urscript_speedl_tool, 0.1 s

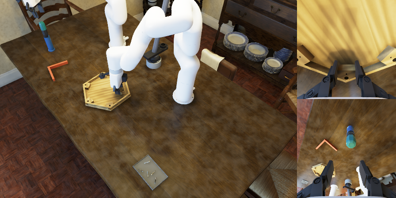R -677 781 1349, 14 99 -8, 20 5 98, 62. L -173 1033 943, 0 100 0, 24 0 97, 39. Camera 1084, 0 77 64, 100 0 0

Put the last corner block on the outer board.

speedl(in_tool([0.059, 0.032, 0.054, -0.08, 0.34, 0.01]), a=5) # right
rq_move(94) # right
speedl(in_tool([0.000, 0.000, 0.000, 0.00, 0.00, 0.00]), a=5) # left
rq_move(174) # left
